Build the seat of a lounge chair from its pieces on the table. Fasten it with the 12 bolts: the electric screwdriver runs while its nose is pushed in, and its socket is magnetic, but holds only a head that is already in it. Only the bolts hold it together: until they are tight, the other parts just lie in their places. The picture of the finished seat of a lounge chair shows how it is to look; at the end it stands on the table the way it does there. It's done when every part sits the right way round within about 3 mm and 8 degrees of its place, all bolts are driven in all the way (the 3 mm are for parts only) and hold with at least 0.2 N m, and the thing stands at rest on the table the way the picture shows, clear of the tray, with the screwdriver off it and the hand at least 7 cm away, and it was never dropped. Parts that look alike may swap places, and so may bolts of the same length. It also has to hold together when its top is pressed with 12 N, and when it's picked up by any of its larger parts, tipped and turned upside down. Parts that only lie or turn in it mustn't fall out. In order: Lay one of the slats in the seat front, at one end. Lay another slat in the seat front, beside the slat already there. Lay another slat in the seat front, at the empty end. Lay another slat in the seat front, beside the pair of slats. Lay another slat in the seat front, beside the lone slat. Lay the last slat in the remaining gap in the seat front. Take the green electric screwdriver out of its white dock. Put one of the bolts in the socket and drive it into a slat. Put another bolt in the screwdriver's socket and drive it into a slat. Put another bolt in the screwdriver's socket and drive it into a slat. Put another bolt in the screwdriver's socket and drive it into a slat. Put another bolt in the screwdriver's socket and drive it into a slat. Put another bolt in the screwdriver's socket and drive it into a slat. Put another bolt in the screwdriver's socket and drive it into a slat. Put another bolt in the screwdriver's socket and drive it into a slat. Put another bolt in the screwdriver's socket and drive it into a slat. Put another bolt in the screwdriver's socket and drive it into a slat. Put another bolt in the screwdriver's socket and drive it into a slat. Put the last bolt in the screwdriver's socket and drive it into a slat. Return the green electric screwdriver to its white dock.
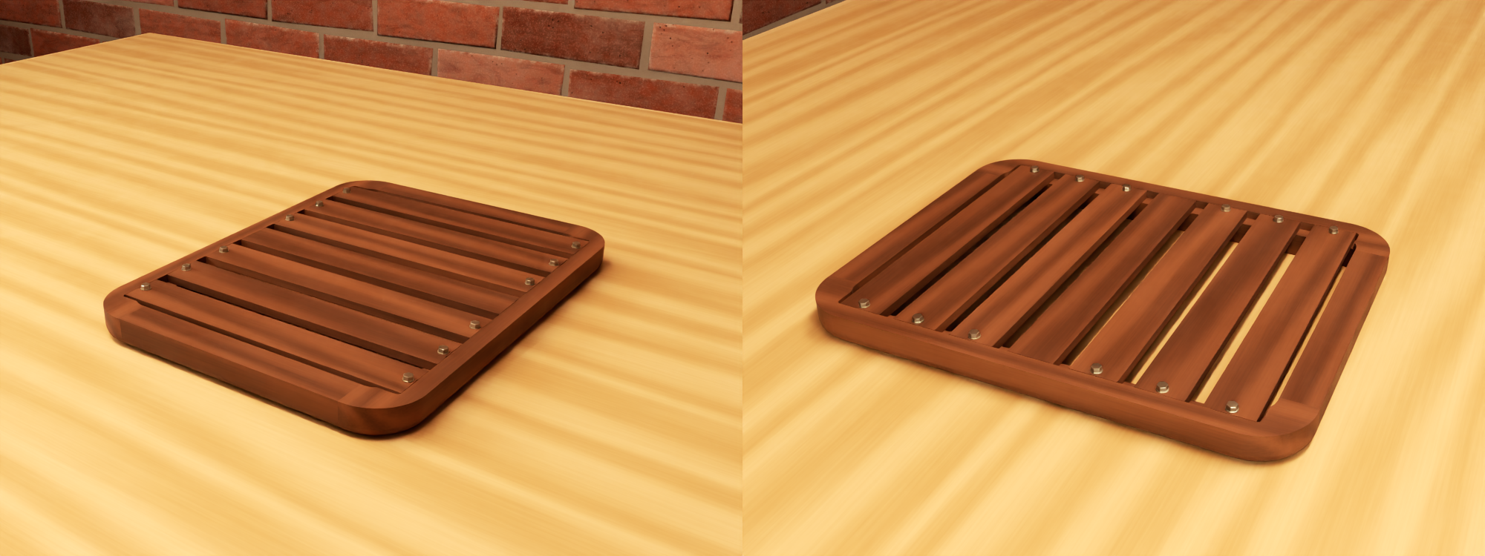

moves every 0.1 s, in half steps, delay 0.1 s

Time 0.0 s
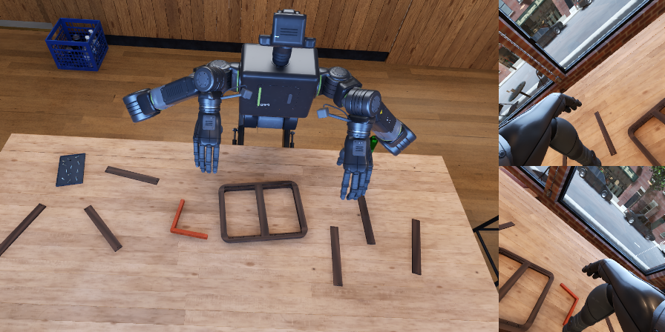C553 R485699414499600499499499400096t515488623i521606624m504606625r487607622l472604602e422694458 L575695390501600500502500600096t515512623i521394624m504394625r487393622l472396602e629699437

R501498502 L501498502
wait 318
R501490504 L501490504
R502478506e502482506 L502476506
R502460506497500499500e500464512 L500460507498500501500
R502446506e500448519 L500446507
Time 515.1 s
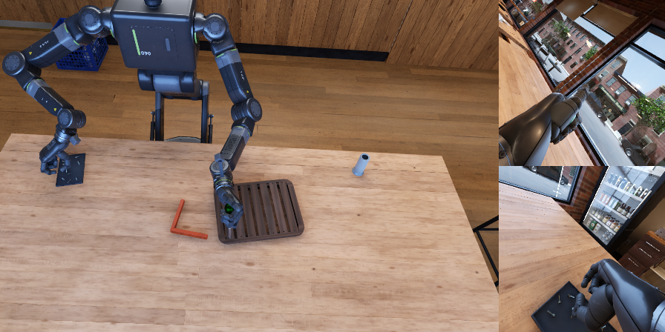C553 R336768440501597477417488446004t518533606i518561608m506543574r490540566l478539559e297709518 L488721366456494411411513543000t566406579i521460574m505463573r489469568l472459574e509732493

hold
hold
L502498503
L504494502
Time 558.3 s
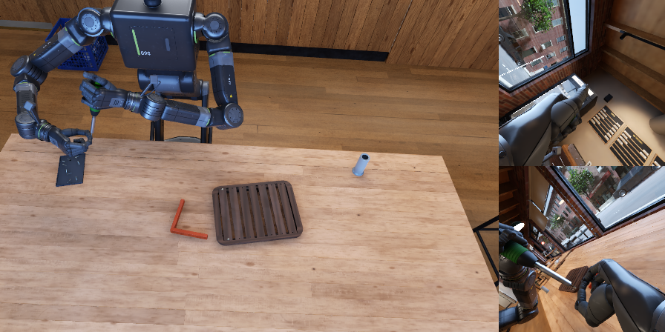C553 R379719444593517532533497406000t518542606i520551607m506545563r490543556l478542551e300717522 L384664456416465541530534589000t566406579i521461574m505464572r489470566l472460574e491731485

hold
hold
hold
hold
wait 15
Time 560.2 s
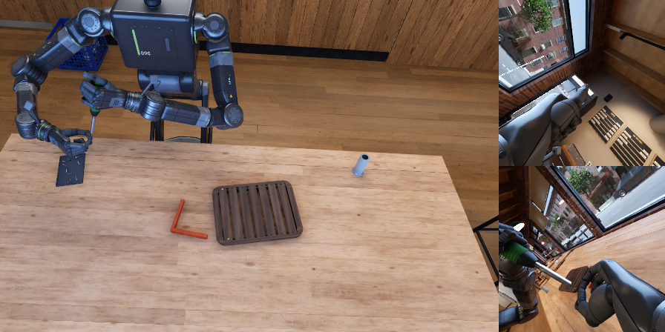C553 R379719444593517532533497406000t518542606i520551607m506545563r490543556l478542551e300717522 L384664456416465541530534589000t566406579i521461574m505464572r489470566l472460574e491731485

hold
hold
hold
hold
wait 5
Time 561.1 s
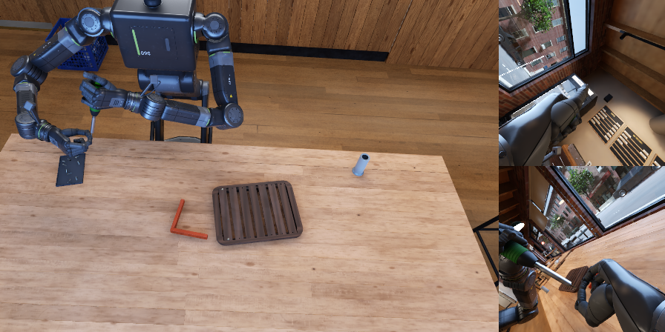C553 R379719444593517532533497406000t518542606i520551607m506545563r490543556l478542551e300717522 L384664456416465541530534589000t566406579i521461574m505464572r489470566l472460574e491731485

hold
hold
hold
hold
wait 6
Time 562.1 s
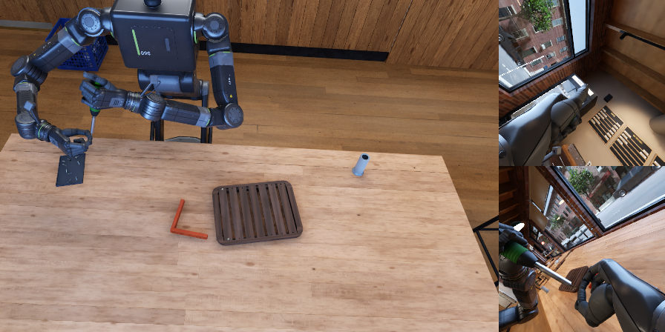C553 R379719444593517532533497406000t518542606i520551607m506545563r490543556l478542551e300717522 L384664456416465541530534589000t566406579i521461574m505464572r489470566l472460574e491731485

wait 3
R498498501
R489504502
R475508502 L510500501500496500500
R455508501 L532508498502484499500
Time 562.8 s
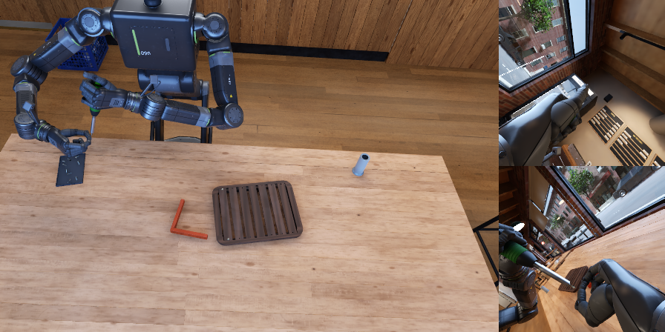C553 R377720444593517532533497406000t518542606i520551607m506545563r490543556l478542551e299717522 L385664456416465541529534590000t566406579i521461574m505464572r489470566l472460574e492731486

R445504500497498502500 L558516493504472499500
R454510499489492509500t500501498i500499499m500499504r500498502l501499502 L583524484507460500500
R469520496479484516500t499495500i499506500m500498507r500496505l500499504 L594530479509452499500
R473530491470476524500t499492500i499509501m500499507r500498508l501498508 L600534478511446498500e592484538
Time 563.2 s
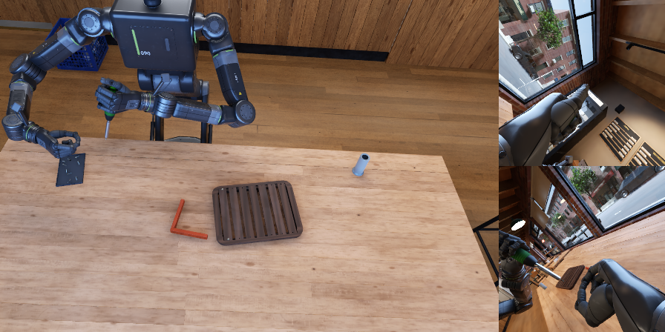C553 R368723444590524535538492408000t518541606i520553607m507544567r490541558l479541553e299716522 L398669451408464517506529596000t566406579i521461574m505464572r489470566l472460574e508729490

R470538486465472527500i498508501m500500506 L596536478511446498500
R464540485464470529500m500500505r500500504l500499504 L593538477511448498500
R462542486462470530500m500500502r500500502 L593538477509448499500
R465542490461470532500t500499500m500500502 L595538481509446499500
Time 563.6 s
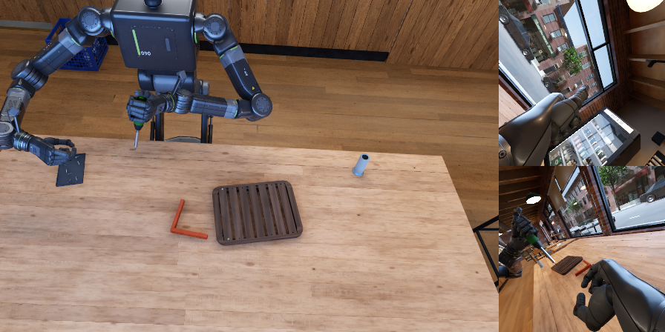C553 R360733441575550543558481421003t517534606i518561608m507543573r490540565l479539559e303716513 L416677445408466480472522593000t566406579i521461574m505464572r489470566l472460574e522729500

R467544490461472532500 L594536484509446499500
R467544493463472531500 L594532484510446501500
R467544493463470531500 L592530480510446501500r500498494
R467542490463470531500 L593532477511446498500e507512529
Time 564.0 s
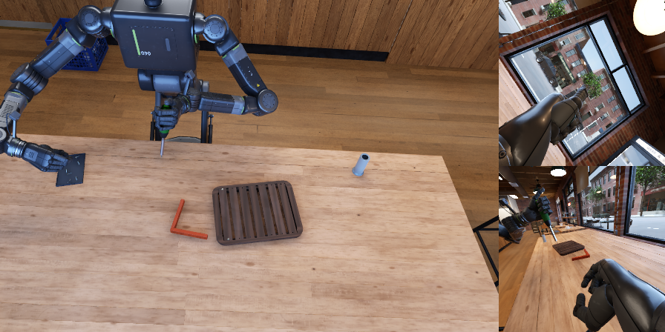C553 R352743439554574540576477439004t517533606i518561608m507543574r490540566l478539559e306714507 L435684439421468447440516579000t566406579i521461574m505464572r489470566l472460574e526732509

R466542489460470531500 L593536475511446498500
R469544489462470530500e501486487 L594536472512446500500
R470552494462470530500 L593534470512446500500
R471564495465472530500 L592530469511444498500
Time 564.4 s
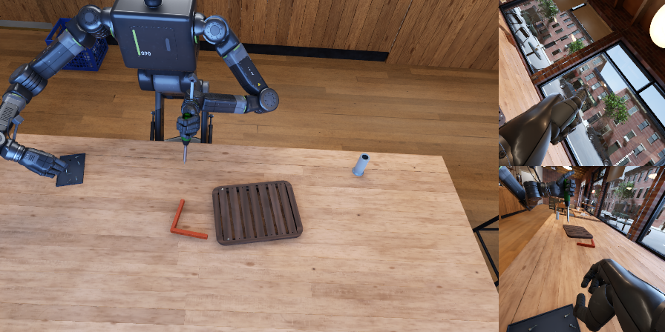C553 R344753436529592527591482462004t517533606i518561608m507543574r490540566l478539559e307712504 L454692432445474420416512554000t566406579i521461574m505464572r489470566l472460574e527735513

R477568498470478524500 L590530470511444498500e481514500
R488556500481486515500 L588532471512446500500
R496538501 L587532472510446501500
R501522502 L588534471512444500500
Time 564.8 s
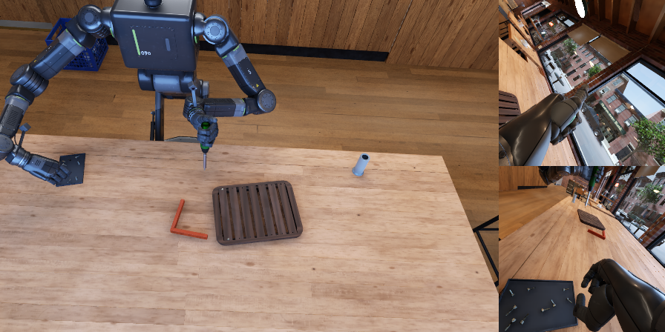C553 R340765435516597516596488475004t517533606i518561608m507543574r490540566l478539559e308714505 L473699425477481405403510521000t566406579i521461574m505464572r489470566l472460574e523738514

R501514502 L590534470512444500500
R501508502 L588536471512446500500e471508478
R499504503 L584540471512448500500
R499502503 L582550472512450500500
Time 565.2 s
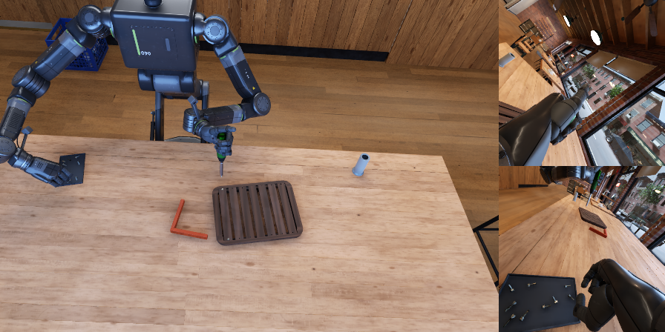C553 R340768435516597516596488475004t517533606i518561608m507543574r490540566l478539559e308715504 L492707419513487402402511486000t566406579i521461574m505464572r489470566l472460574e518740511

L570556478510458501500
L543550489506474501500
L518536498503490501500
R501496502 L504522502
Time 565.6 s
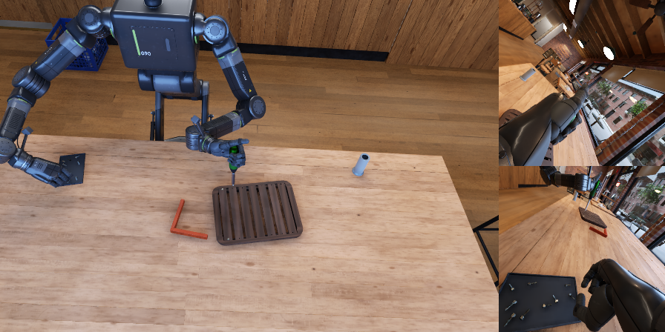C553 R340768435516597516596488474004t517533606i518561608m507543574r490540566l478539559e308715505 L502717415532491406406512467000t566406579i521461574m505464572r489470566l472460573e514742510

L501512502e502498499
L500506500
L500502500503500501500
hold
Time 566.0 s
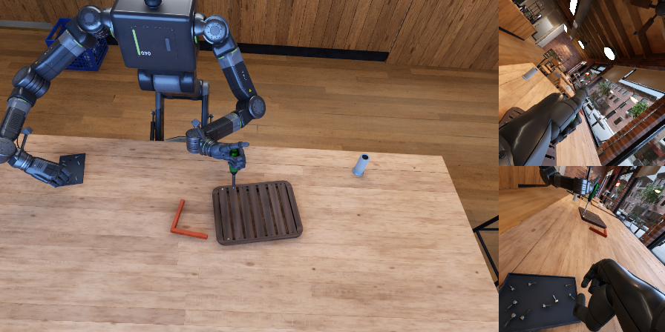C553 R340768435516597516596488474004t517533606i518561608m507543574r490540566l478539559e308715504 L502719415532491406406512467000t566406579i521461574m505464572r489470566l472460573e514742510

hold
L501498502501500502500
L501498502
hold
hold
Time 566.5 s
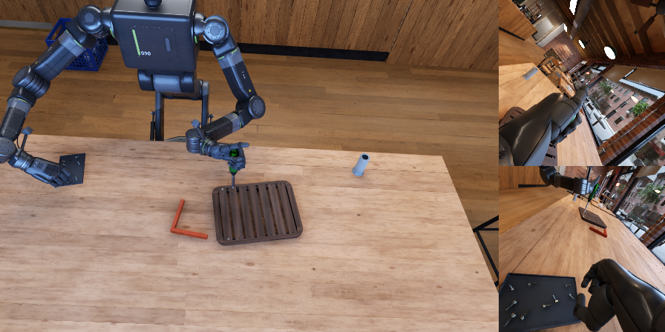C553 R340768435516597516596488474004t517533606i518561608m507543574r490540566l478539559e308715504 L502719415532492405406512468000t566406579i521461574m505464572r489470566l472460573e514742510

hold
hold
hold
hold
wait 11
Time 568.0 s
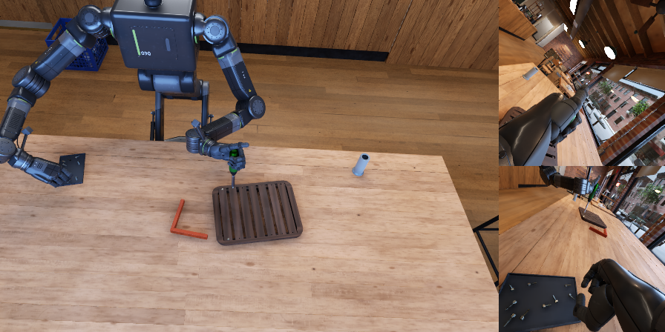C553 R340768435516597516596488474004t517533606i518561608m507543574r490540566l478539559e308715504 L502719415532492405406512468000t566406579i521461574m505464572r489470566l472460573e514742510

hold
hold
hold
hold
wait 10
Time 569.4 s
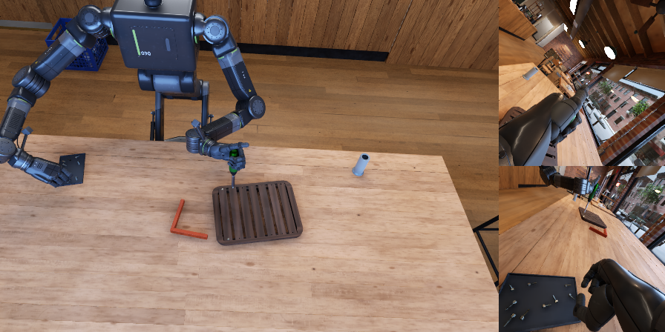C553 R340768435516597516596488474004t517533606i518561608m507543574r490540566l478539559e308715504 L502719415532492405406512468000t566406579i521461574m505464572r489470566l472460573e514742510

hold
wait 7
L499500503
L498504504
L497506502
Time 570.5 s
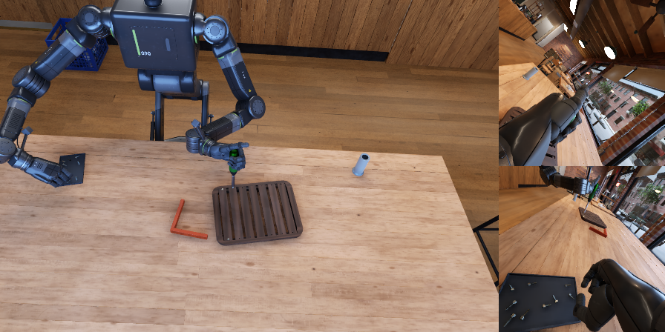C553 R340768435516597516596488474004t517533606i518561608m507543574r490540566l478539559e308715504 L502720415532492405406512468000t566406579i521461574m505464572r489470566l472460573e514742510

L498504501
L498502501
hold
L501500502
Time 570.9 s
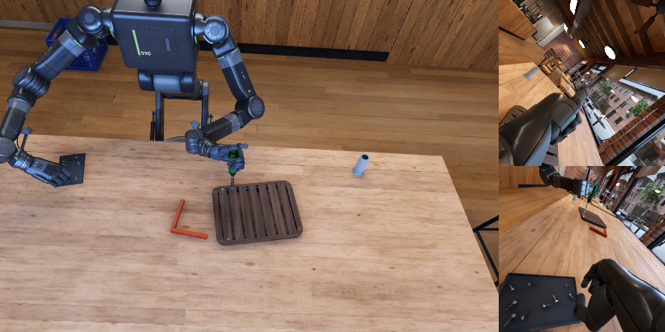C553 R340768435516597516596488474004t517533606i518561608m507543574r490540566l478539559e308715504 L501721415532492405406512468000t566406579i521461574m505464572r489470566l472460573e513742510

L503500501
hold
L501500502
hold
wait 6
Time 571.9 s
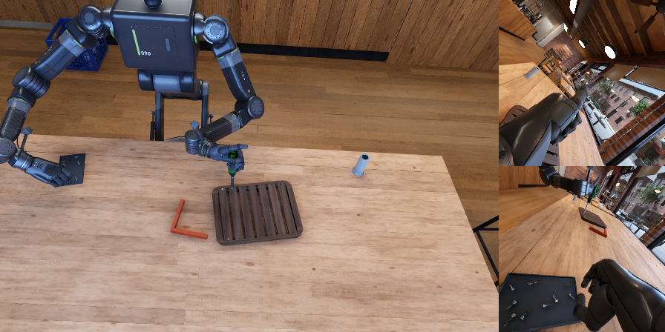C553 R340768435516597516596488474004t517533606i518561608m507543574r490540566l478539559e308715504 L501721415532492405406512468000t566406579i521461574m505464572r489470566l472460574e513742510

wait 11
L503496505
L505494504
hold
Li501499494
hold
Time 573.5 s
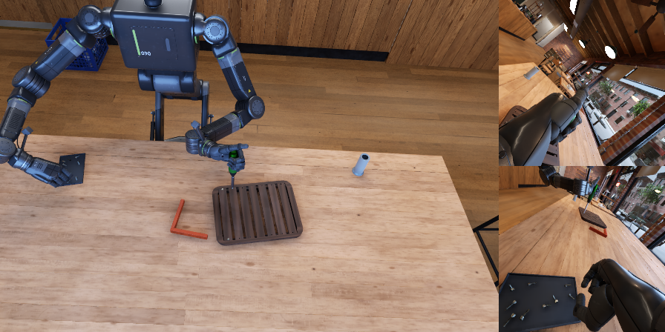C553 R340768435516597516596488474004t517533606i518561608m507543574r490540566l478539559e308715504 L501721415532492405406512468000t566406579i522461574m505464572r489470566l472460573e513742510

hold
L502498503
L504500502
L501500502
L498498501
